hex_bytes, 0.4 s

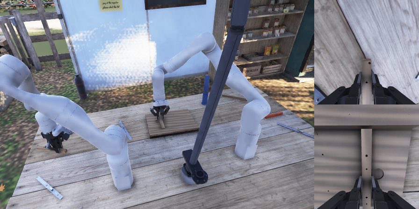R -18 791 1023, 0 100 0, -99 1 -17, 18. L -589 778 755, 0 100 0, -21 0 -98, 18. Camera 1596, -3 56 83, 100 5 0

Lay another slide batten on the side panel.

800800800800800800FFF80E7F66F6800800800FE8
